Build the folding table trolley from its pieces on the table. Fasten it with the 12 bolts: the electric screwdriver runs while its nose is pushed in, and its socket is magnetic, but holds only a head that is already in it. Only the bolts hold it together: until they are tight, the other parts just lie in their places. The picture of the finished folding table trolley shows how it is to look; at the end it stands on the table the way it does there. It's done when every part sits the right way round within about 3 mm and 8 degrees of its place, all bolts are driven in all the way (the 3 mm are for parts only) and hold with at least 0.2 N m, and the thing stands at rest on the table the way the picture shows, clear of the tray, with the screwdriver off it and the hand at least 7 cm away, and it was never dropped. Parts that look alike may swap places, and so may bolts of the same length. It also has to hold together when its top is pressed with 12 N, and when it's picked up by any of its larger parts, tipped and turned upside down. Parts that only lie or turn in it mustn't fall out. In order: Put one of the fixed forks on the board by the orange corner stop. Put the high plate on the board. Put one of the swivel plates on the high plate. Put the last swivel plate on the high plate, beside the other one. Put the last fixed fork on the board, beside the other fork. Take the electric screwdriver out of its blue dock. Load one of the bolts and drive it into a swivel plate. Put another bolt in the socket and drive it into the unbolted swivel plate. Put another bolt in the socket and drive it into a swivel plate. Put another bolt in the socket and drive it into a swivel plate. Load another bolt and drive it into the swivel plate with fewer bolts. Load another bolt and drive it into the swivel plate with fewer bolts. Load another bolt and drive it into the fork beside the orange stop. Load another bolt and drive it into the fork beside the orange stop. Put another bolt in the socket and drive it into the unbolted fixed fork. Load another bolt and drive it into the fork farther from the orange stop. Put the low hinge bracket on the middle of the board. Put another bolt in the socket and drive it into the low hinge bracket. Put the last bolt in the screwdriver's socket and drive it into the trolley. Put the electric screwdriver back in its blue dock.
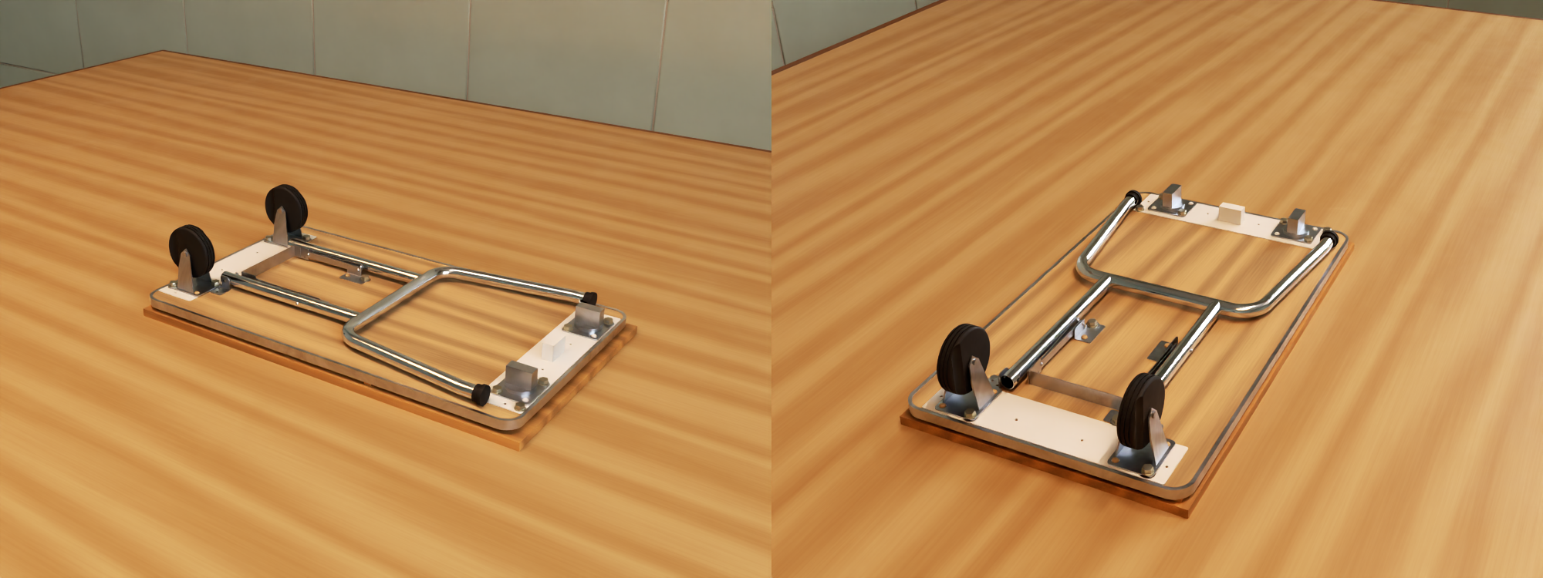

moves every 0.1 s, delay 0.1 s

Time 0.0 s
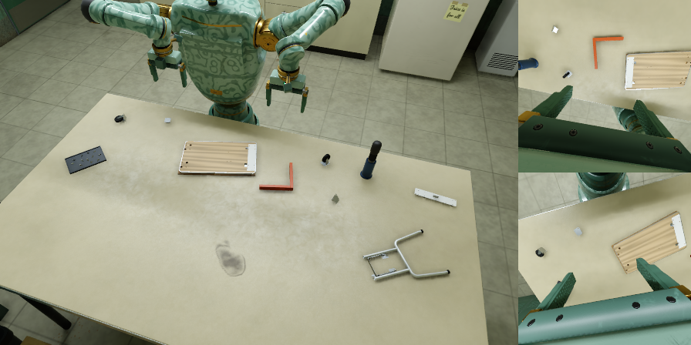C550 R422704534500600501595500470110e359650568 L530701493500600500404500529110e572636552

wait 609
L501499501
L503499501
R500499501 L507499501499499501500
L511500502
L514500504499499502500e509504510
L516500505500498503500
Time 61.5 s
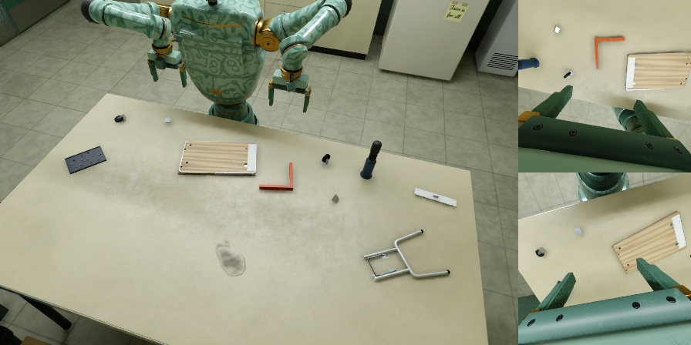C550 R422704534500600501595500470110e359650568 L532701494499600499404499529110e575638554

L518501506500498504500e514508514
L520504507499499504500
L521507508499499504500e517515516
L519509509500500505500
L515511509500501507500
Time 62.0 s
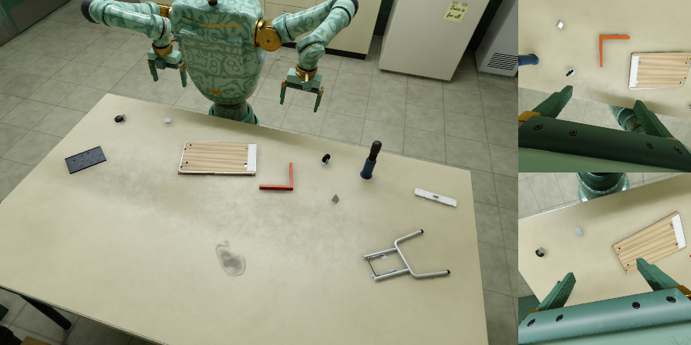C550 R422704534501600501595500470110e359650568 L542703497492600498404493526110e583643562

L512514509500502508500
L508517510500504508500
L501520510500506508500e514528508
L494521508500508508500e512532503
L488521506500510509500e509535498
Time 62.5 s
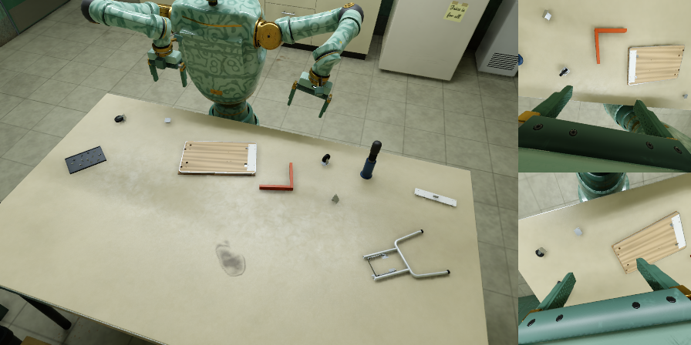C550 R422704534501600501595500470110e359650569 L548711502477597499408478532110e592658569

R500500500 L482521505500512509500e507535494
L475519504499515508500e504534489
L470517504498517507500e500531484
L466515503498518507500
L463511502497519505500
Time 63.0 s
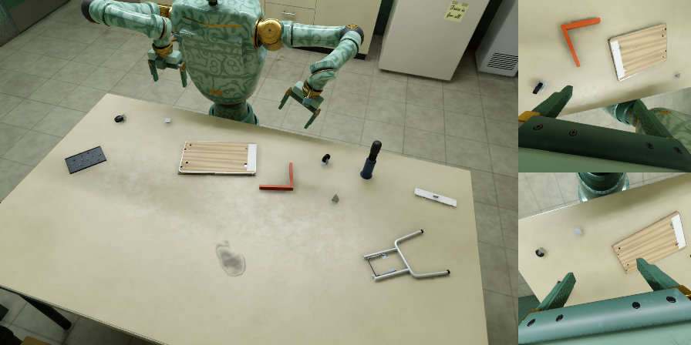C550 R422704534500600501595500470110e359650568 L536722505462592505423465554110e595676564

L463507503496521504500
L463504503495522502500e488513472
Re500499500 L464501503494522500500e486504471
L467499503493522498500e485497472
L471498503493522497500e484494472
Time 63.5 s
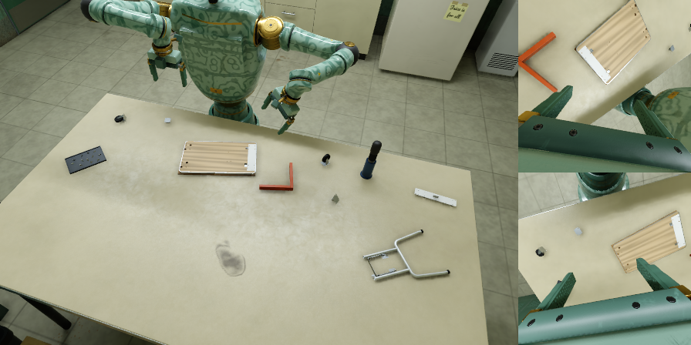C550 R422704534500600501595500470110e359649569 L517726506460591514452467581110e589684550

L475496502492521496500e484488475
L481495503492519494500e485485479
L486494502492517493500e484482482
L489494502493516492500e485480485
Re500501500 L493495501493514492500e486479487
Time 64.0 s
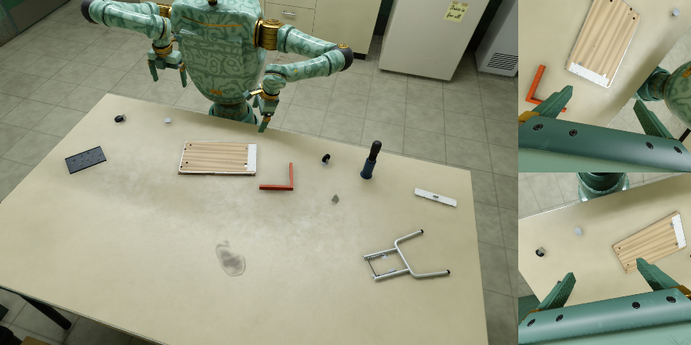C550 R422704534500600501595500470110e359650568 L505724507475596513484483597110e581678537

L497495499493512492500e488479491
Re500503500 L499494497494510492500e490481494
L501492498494510493500e490478496
L503495499495508493500
L502494497496506494500e493484499
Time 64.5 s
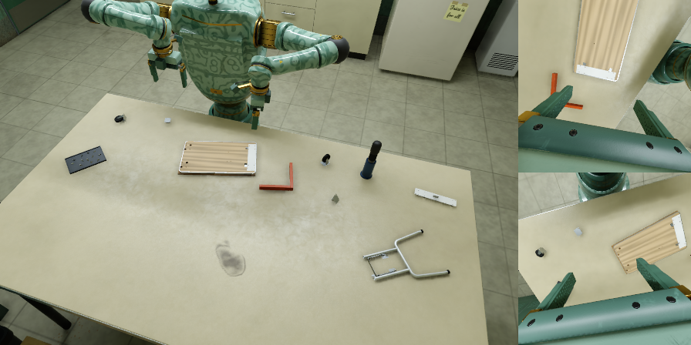C550 R422705534500600502595500470110e359650568 L503722507492600505505495600110e574667532

L503496499497504495500
L502496499497503496500e497490500
L501497499
L501499501
hold
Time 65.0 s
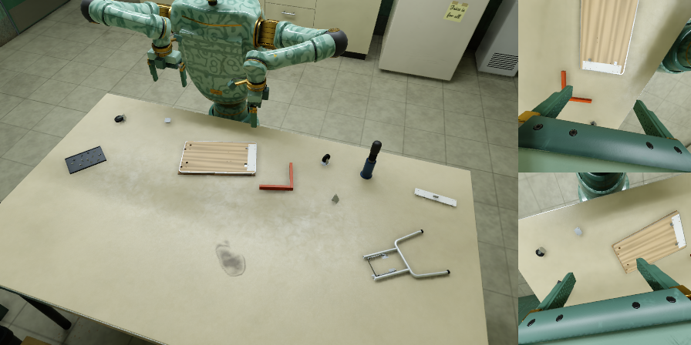C550 R422704534500600501595500470110e359649569 L504720505500600500512500599110e572661532

hold
hold
hold
hold
hold
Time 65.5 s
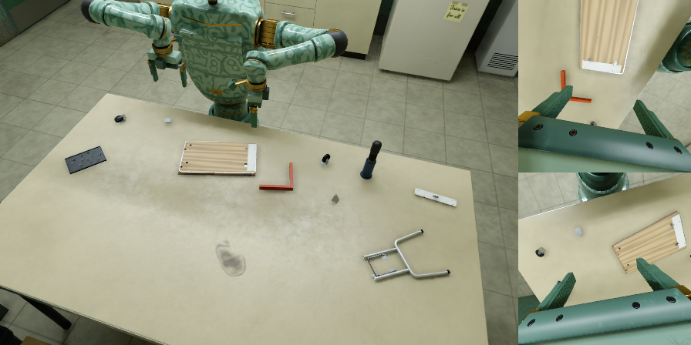C550 R422704534500600501595500470110e359650568 L504720505500600500512500599110e572661532

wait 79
R500500501500500500495
R497502502500501500500
R493504503500503499486
R487509506501506498500
R480514508501508497480
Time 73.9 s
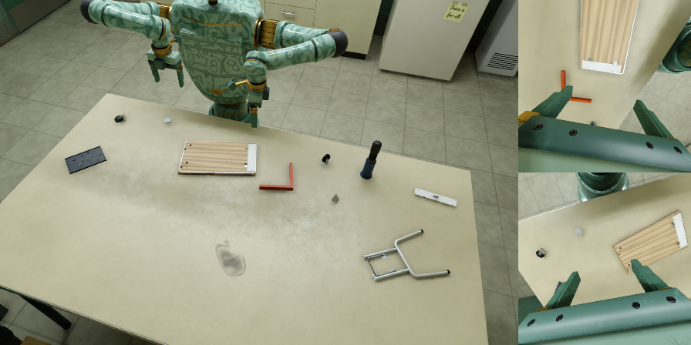C550 R421705534501600501595499468091e357651569 L504720505500600500512500599110e572661532

R472520511501511496500
R467525514502514495483
R465527514502515494500
R466526514502514494491
R467525513503514495500
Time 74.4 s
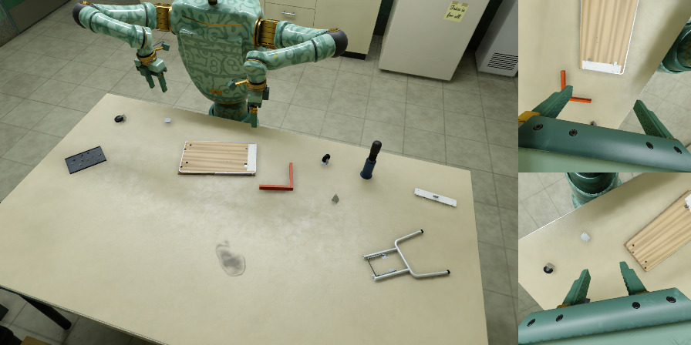C550 R406717540510599503585493448054e342662581 L504720505500600500512500599110e572661532

R467524513503515495500
R466524514504515495500
R466524516504515495500
R464524516504514495500
R463523514504514496503
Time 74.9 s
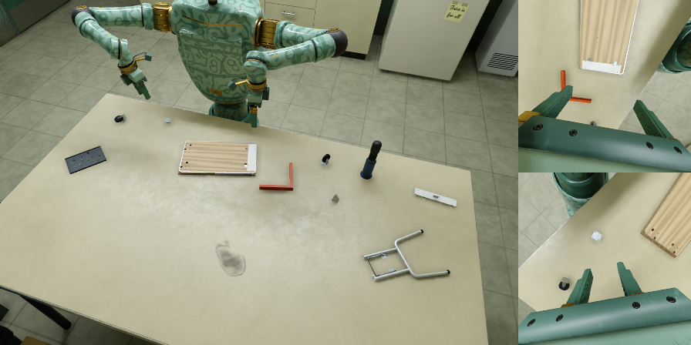C550 R387731547522598505566489426045e330674601 L504720505500600500512500599110e572661532

R463525513505515496500
R464528513505514495495
R465529513505514495500
R464528514506514496500
R464526514506514496500
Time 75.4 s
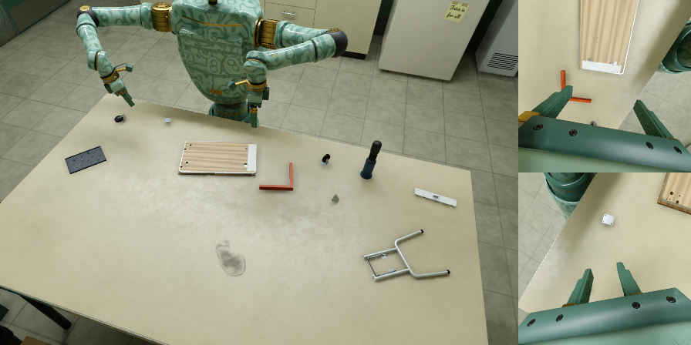C550 R367745554532594506543491410043e326682619 L504720505500600500512500599110e572661532

R466524514506514496500
R469522512505512496500
R473519511505510497500
R480514509504508498500
R487509506502506499500
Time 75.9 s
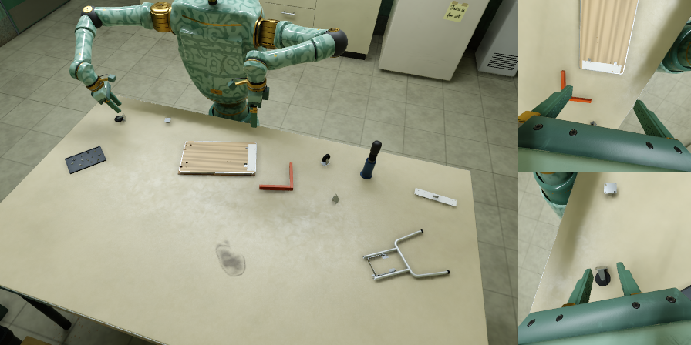C550 R350758561542591507520499402043e326685626 L504720505500600500512500599110e572661532

R493505503
R497502501500501500500
hold
hold
hold
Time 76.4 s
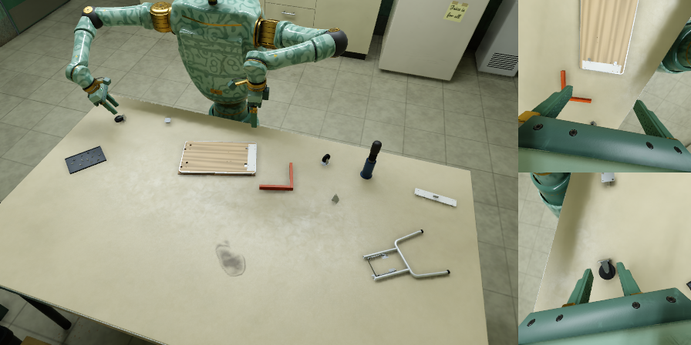C550 R346761563543590507515500401043e327686627 L504720505500600500512500599110e572661532

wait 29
R501501501
R502503501
R504507502
R506512503
R508516503
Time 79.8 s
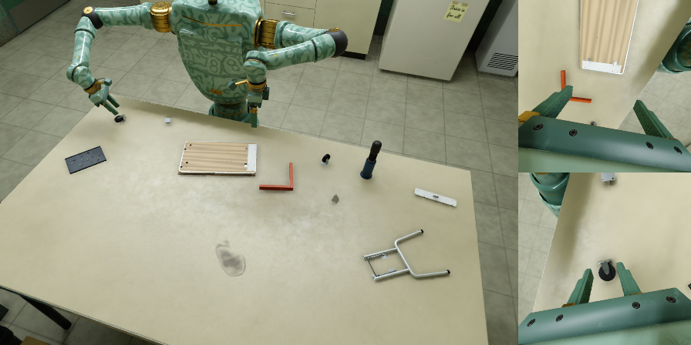C550 R347763563543590507515500401043e327686627 L504720505500600500512500599110e572661532

R509518502
R509518502
R507515501
R505511500499500500500
R504508501
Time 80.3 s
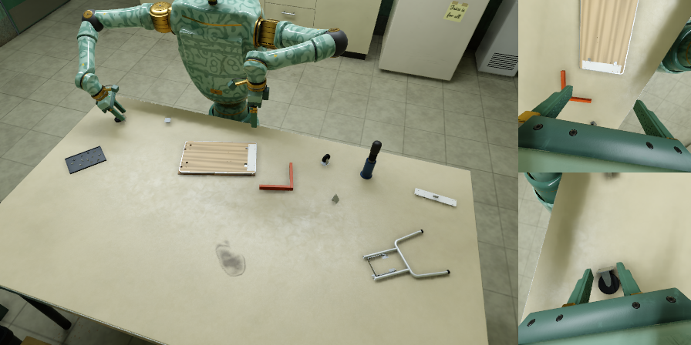C550 R351772564543590507515501401043e327689625 L504720505500600500512500599110e572661532

R503505501
R502503500
hold
hold
R500500501500500500460
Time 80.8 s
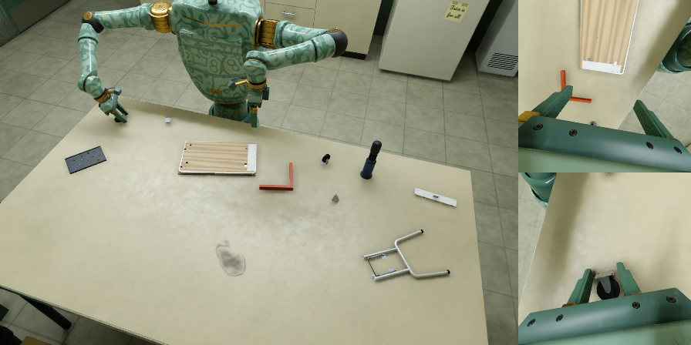C550 R352775564543590506515500401043e327689624 L504720505500600500512500599110e572661532

R500500501500500500460
R500500501500500500460
hold
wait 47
R500499500 L500500500500500500492
R500496500 L499500500500502500500
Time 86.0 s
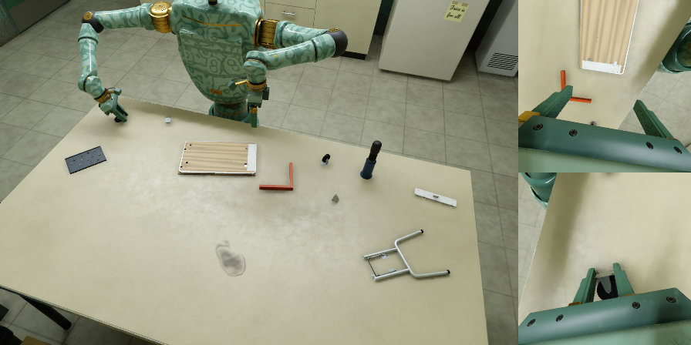C550 R352775564543590506515500401031e327689624 L504720505500600500512500599110e572661532

R500492500 L496499500500504501478
R500485500 L493498500501507502500
R500478498 L489498500502510502470
R503475497499498500500 L486498501502513503500
R507476496497496499500 L483498502502516504478
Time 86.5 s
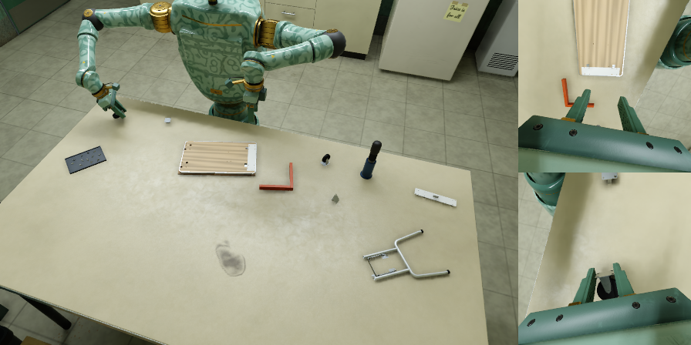C550 R352767564543590506515500401031e327688626 L501719505498600502525499597049e570661530

R513479494494493499500 L482498502502517505500
R519483491492490498500 L482498501502517505493
R523487488491487498500 L482499500502517506500
R524489486490486498500e499496491 L483499500501516506500
R525490485489486498500 L482498500501517506500
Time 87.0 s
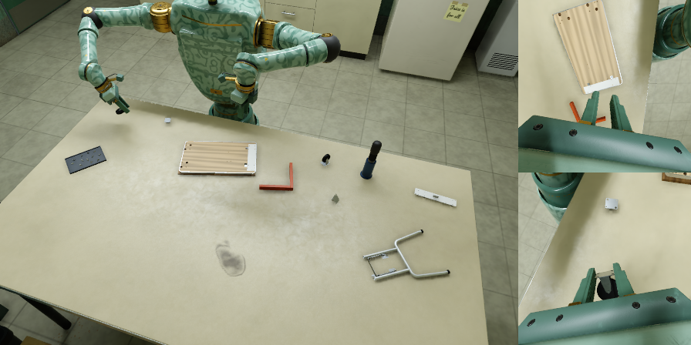C550 R361758559545589502532486406031e327686627 L491719505490599508554499584021e565662526

R526489485488487498500 L482497501501517506500
R526490485488486498500 L482497501501516506500e490500493
R525490485488486499500 L481497500500516506500
R525490486488486499500 L482498500500517506500
R525491486488486499500 L482499500500517507500
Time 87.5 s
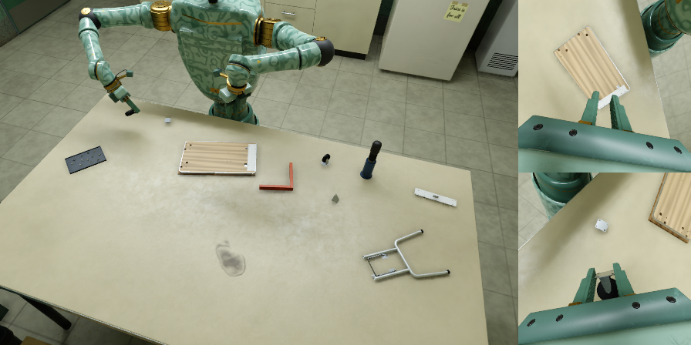C550 R375753550547588495554466423031e327684620 L481717505483598513577505563021e559663522

R525491485488487500500 L482497499499516507500
R526491485488487500500 L481497500499516507500
R527490485487486500500 L481497501499516507500
R526489484487486500500 L481499501499516508500
R526489484487487501500 L481498500499516508500
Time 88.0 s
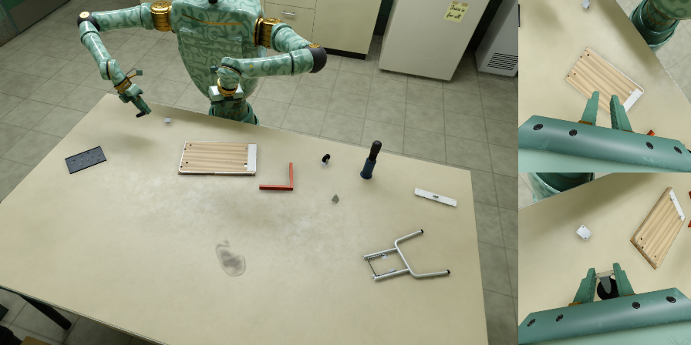C550 R389748542550586488571452449031e327685612 L471716505476595518592516537021e553667517

R526490484488487501500 L482497500499516508500
R525491485488487501500e503497479 L483497501498516508500
R525491484487487501500 L482498501498516508500e489507494
R524491485487487502500 L482499501498515508500
R525489486487487502500 L481496501498515509500
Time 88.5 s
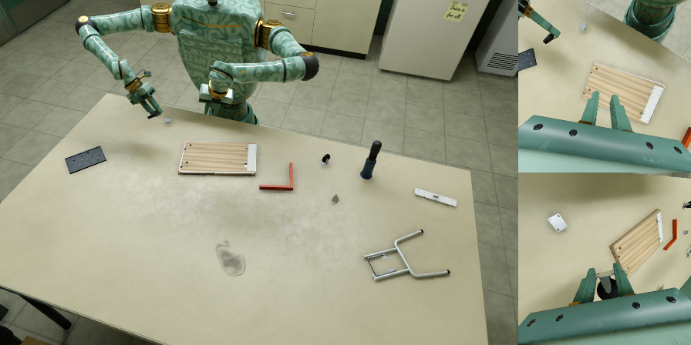C550 R403743533552583481581445481031e329684601 L461716504469592525595530507021e547672514

R526490486487488502500 L482498501498515509500
R525490483487488502500 L482498500497515509500
R525490484487488503500 L482498500497515509500
R525490486487488503500 L481497501497514509500
R526490486487488503500 L481497501496514509500
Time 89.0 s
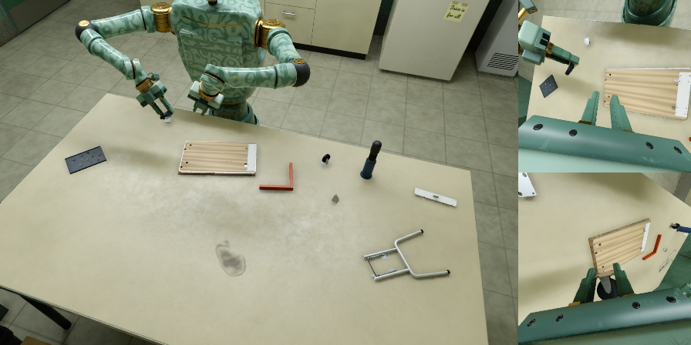C550 R417738525553580473585449514031e334683589 L451715504462587531587545478021e540677511

R525490484487488503500 L481497500496514510500
R523491485488489503500 L482497500496514510500
R520492488489491503500 L482498501496514510500
R514494492492493502500 L484498501497512509500
R509496495495496501500 L486498501497510508500e490505498
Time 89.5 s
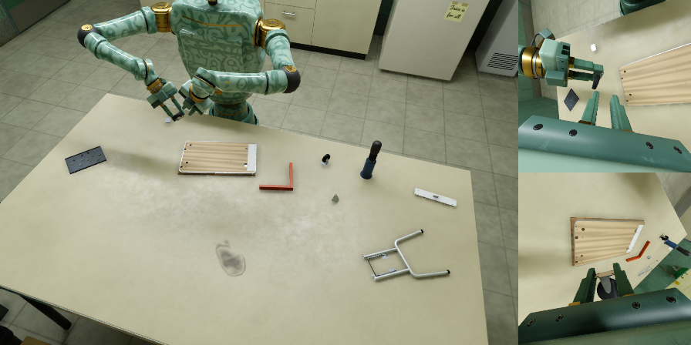C550 R429733517555577467582459541031e340682578 L441714504456582536568556454021e532682509

R505498498498498501500 L490498501498508506500
L494498501498505504500
L497498501
R500499501
L500500500500500500500
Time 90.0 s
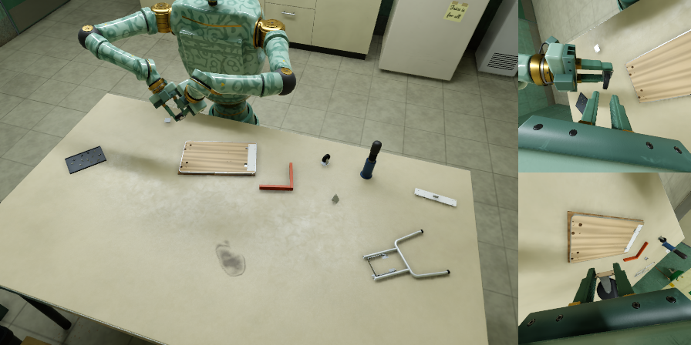C550 R431733516555577467581461544031e342682576 L437713504453580537558560445021e528684508

hold
R500500500499500500500
hold
hold
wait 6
L499502502
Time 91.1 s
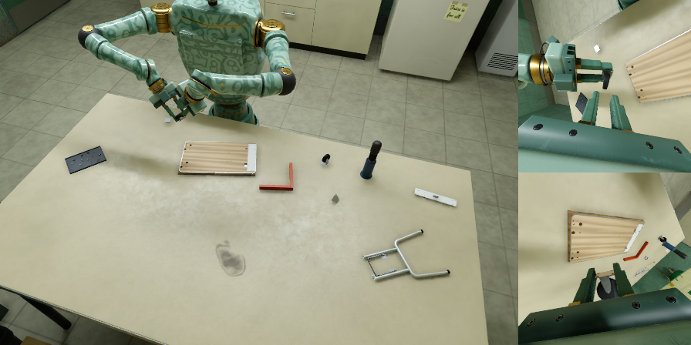C550 R431733516555576466581462544031e342682576 L437713504453580538558560445021e528684508

L498504503
L496508505
L494512507501501500500
L493515509
L492516510
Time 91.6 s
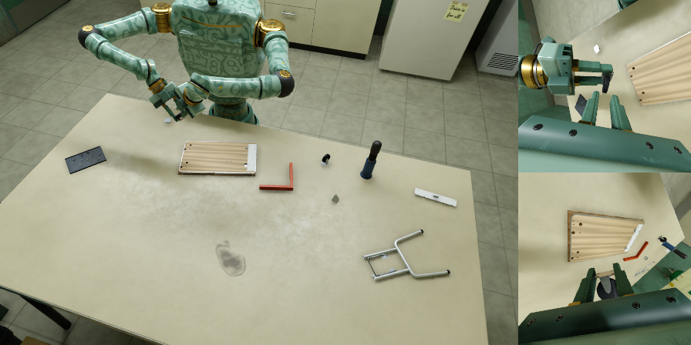C550 R431733516555576466581462544031e342682576 L435718506454580539558560445021e527687508

L492515509
L493512507
L495508505
L496506504
L498504503
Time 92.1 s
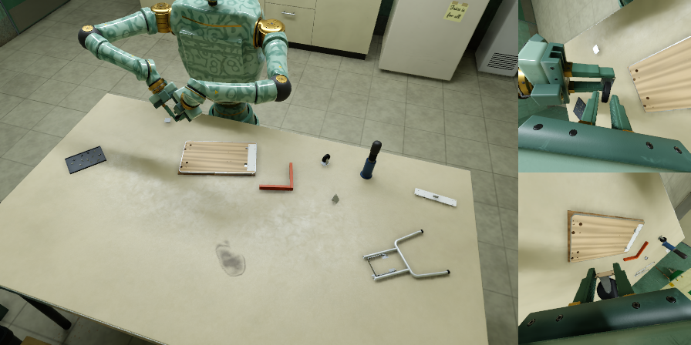C550 R431733516555576466581462544031e342682576 L431724510454580539558560445021e524691509

L499502501
hold
hold
L500499501500500500479
hold
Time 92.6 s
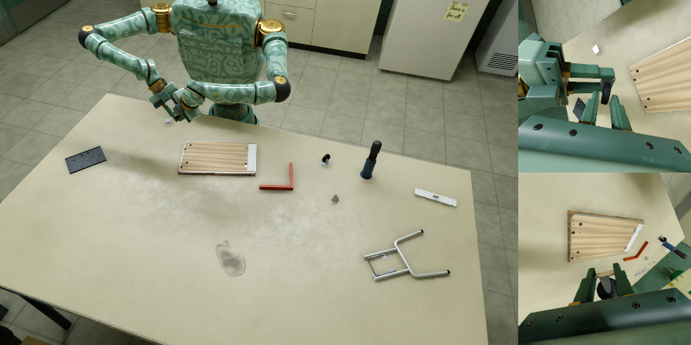C550 R431733516555576466581462544031e342682576 L431725510454580539558560445021e524692509

hold
hold
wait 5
L500499501500500500514
L500499501500500500509
hold
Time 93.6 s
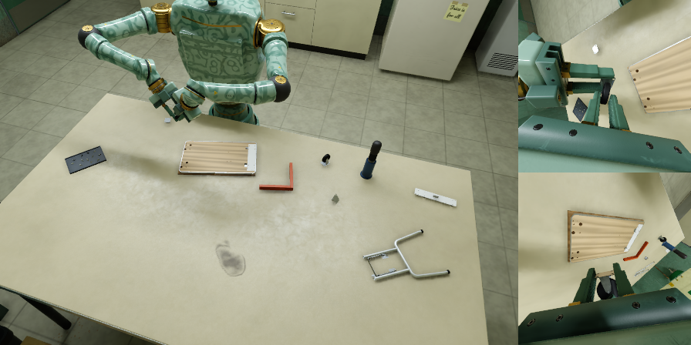C550 R431733516555576466581462544031e341682576 L431725510454580539558560445025e524692509

hold
R501499501
hold
L502499500500500500480
hold
L501498500
hold
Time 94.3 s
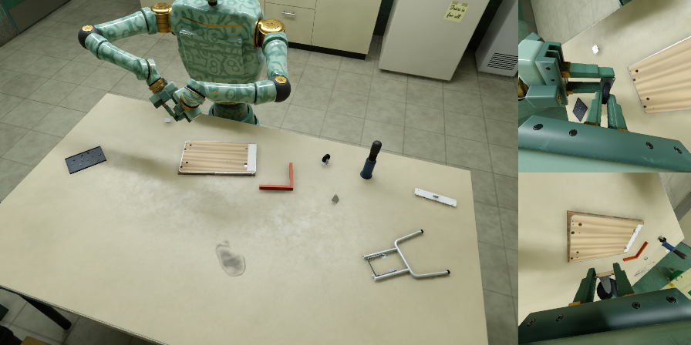C550 R431732516555577466581462545031e342682576 L431725510454580538558560445011e524692509

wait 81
L501499500501500500515
L501499500501500500509
hold
L500499501
hold
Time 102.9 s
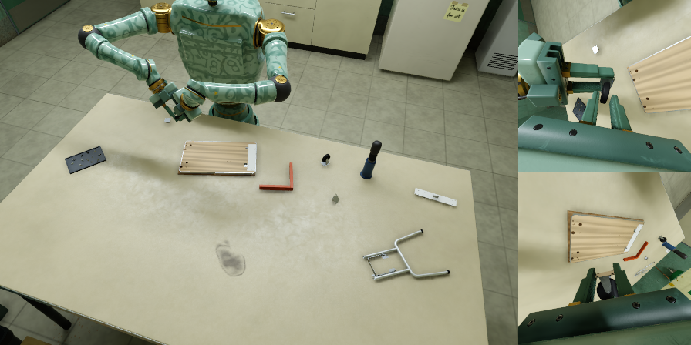C550 R431733516555576466581462544031e342682576 L431725510454580539558560445020e524692509

L500499501
L501498500500500500480
hold
hold
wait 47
R500500501500500500515
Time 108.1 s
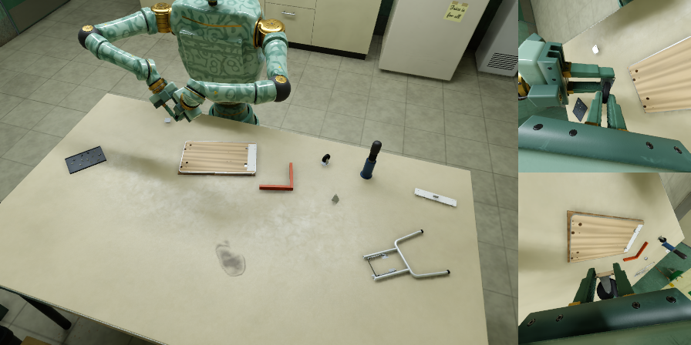C550 R431732516555577466581462545031e342682576 L431725510454580539558560445010e524692509

R500500501500500500511
R500499500
R498497501
R497494503
R493489506
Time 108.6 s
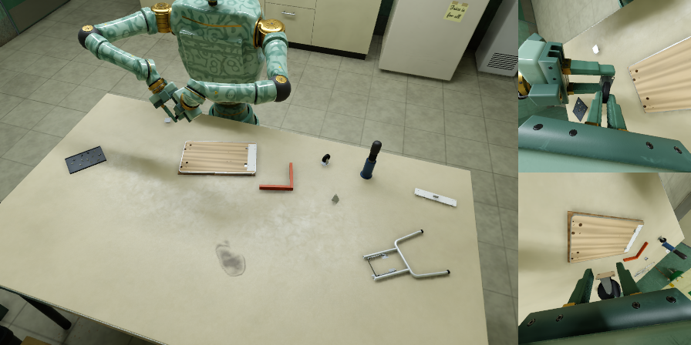C550 R431732516555577467581462544042e341681576 L431725510454580539558560445010e524692509

R489484507
R487482508
R487482509e491488516
R490486507
R494491505
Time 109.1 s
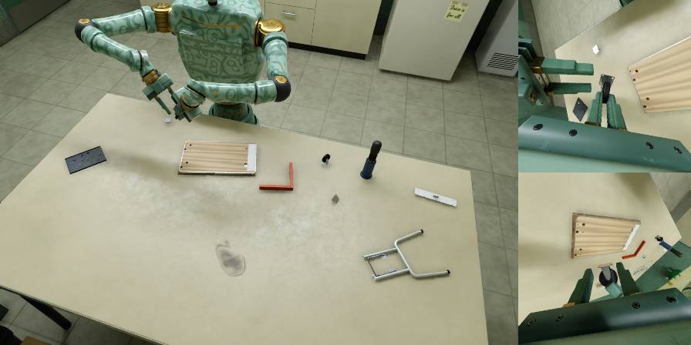C550 R425724520555577466581462545042e337677583 L431725510454580539558560445010e524692509

R497495502
L500499500
R500499500
hold
hold
hold
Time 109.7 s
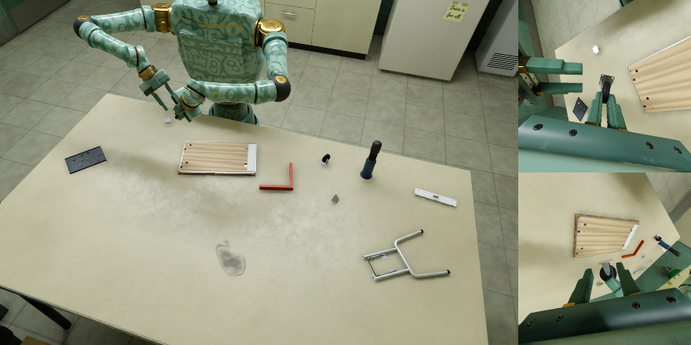C550 R423722521555577466581462545042e336676585 L431725509454580539558560445010e524692509

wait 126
R500499501 L501500501
R498497503501501500500 L503501500500498499500
R494496505502502500500 L506502499501496496500
R488496507504505501500 L509502498502494493500
R483496509507507502500 L512504497502491491500
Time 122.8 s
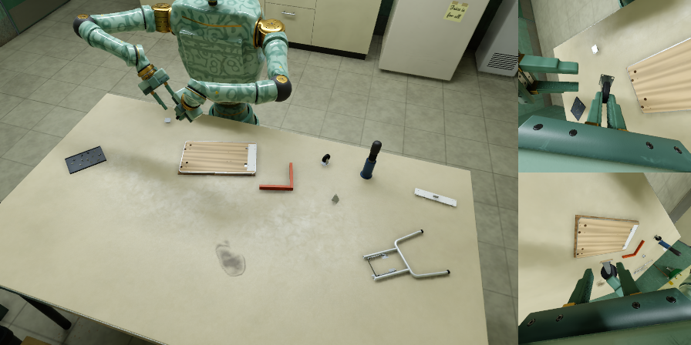C550 R422721522554577467582461543042e336675586 L432725509455581538561559447010e525691509

R478496512509509502500 L515505496503489489500
R475497515511511502500 L517506495503488487500
R473498516512512503500 L516506495503488487500e504485500
R474498515512513503500 L515506495503487488500
R474497514511513504500 L516506495502487488500
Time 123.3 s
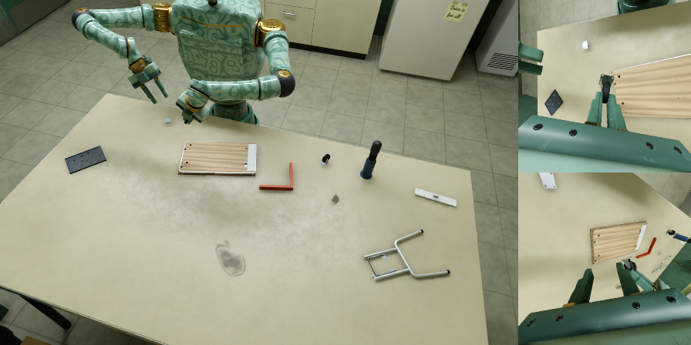C550 R410720528546584472589459520042e332672595 L440728507465587535581547465010e528685508

R474497514511513504500 L516506496502487487500
R474497513511514504500 L516506497501487487500
R474497513511514504500 L517506496501487488500
R474498514510514505500 L517506495501487488500
R473499515509514505500 L517505494500486488500
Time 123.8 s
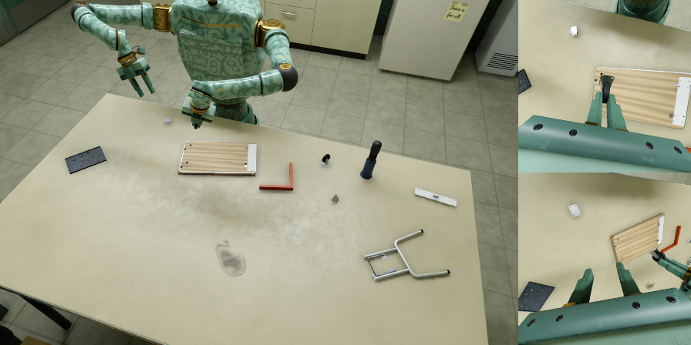C550 R395718536534592479593464489042e330670603 L449732505477592531596527489010e530680509

R472498515509514505500 L517506495499486488500
R472498516509514506500 L517506495499486489500
R472497516509515506500e499494513 L517506495499486489500
R473497515508515506500 L516505495499486489500
R473497515507515507500 L516505494498486489500
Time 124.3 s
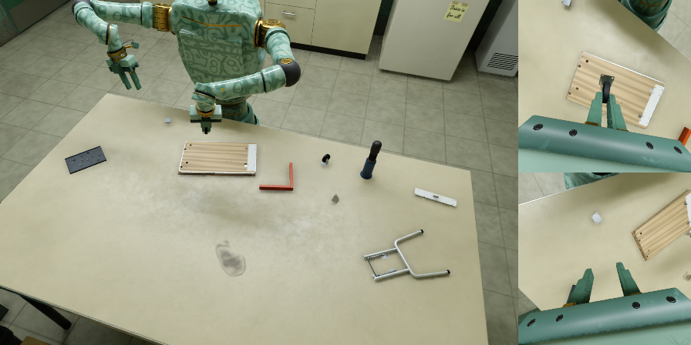C550 R380718544520597488588476460042e329669611 L458735502490596526599506515010e531675510

R474498515507515507500 L517506494498486489500
R473498513507515507500 L518505494497485489500
R474499513507515507500 L518505495497485489500
R476500512505513506500 L517504495496486489500
R481500510504510505500 L516505495496486490500
